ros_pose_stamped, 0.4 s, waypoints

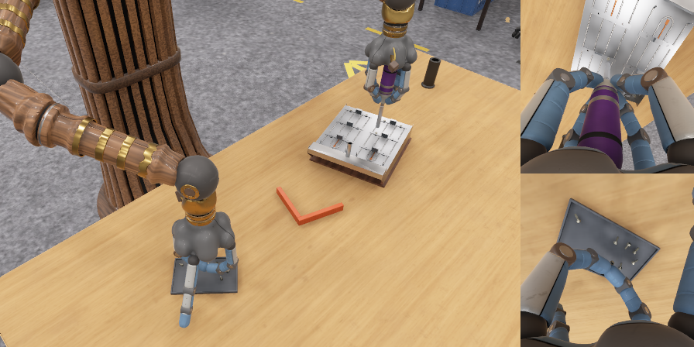R 751 -334 791, 0 -1 -100, 85 53 0, 0, tips 0 -7 163, 133 0 167, 0 8 163, -136 0 166. L 727 324 949, 5 0 -100, -15 -99 -1, 19, tips 0 20 177, 21 0 177, 0 -19 177, -17 0 177. Base. Camera 1260 -660 1630, -53 51 -68, 69 72 0
right_pose: {position: {x: 0.7505, y: -0.3342, z: 0.7913}, orientation: {x: 0.487, y: 0.873, z: -0.003, w: 0.000}}
right_gripper: {position: 0.0000}
right_thumb: {thumb_x: 0.0000, thumb_y: -0.0072, thumb_z: 0.1627}
right_index: {index_x: 0.1329, index_y: -0.0001, index_z: 0.1673}
right_middle: {middle_x: 0.0001, middle_y: 0.0076, middle_z: 0.1628}
right_ring: {ring_x: -0.1358, ring_y: 0.0003, ring_z: 0.1662}
left_pose: {position: {x: 0.7269, y: 0.3242, z: 0.9488}, orientation: {x: -0.997, y: 0.077, z: -0.024, w: 0.002}}
left_gripper: {position: 0.0191}
left_thumb: {thumb_x: 0.0000, thumb_y: 0.0202, thumb_z: 0.1769}
left_index: {index_x: 0.0212, index_y: 0.0002, index_z: 0.1773}
left_middle: {middle_x: 0.0004, middle_y: -0.0186, middle_z: 0.1766}
left_ring: {ring_x: -0.0169, ring_y: 0.0003, ring_z: 0.1774}
base: {forward: 0.0000, left: 0.0000, turn_left: 0.000}

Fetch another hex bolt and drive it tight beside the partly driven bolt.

right_pose: {position: {x: 0.7499, y: -0.3348, z: 0.7943}, orientation: {x: 0.486, y: 0.874, z: -0.003, w: 0.000}}
right_gripper: {position: 0.0004}
right_thumb: {thumb_x: 0.0000, thumb_y: -0.0053, thumb_z: 0.1610}
right_index: {index_x: 0.1327, index_y: -0.0001, index_z: 0.1675}
right_middle: {middle_x: 0.0001, middle_y: 0.0054, middle_z: 0.1614}
right_ring: {ring_x: -0.1391, ring_y: 0.0003, ring_z: 0.1635}
left_pose: {position: {x: 0.7268, y: 0.3242, z: 0.9499}, orientation: {x: -0.997, y: 0.077, z: -0.024, w: 0.002}}
left_gripper: {position: 0.0046}
left_thumb: {thumb_x: 0.0030, thumb_y: 0.0030, thumb_z: 0.1666}
left_index: {index_x: -0.0107, index_y: 0.0014, index_z: 0.1553}
left_middle: {middle_x: 0.0024, middle_y: 0.0064, middle_z: 0.1596}
left_ring: {ring_x: 0.0021, ring_y: -0.0016, ring_z: 0.1664}
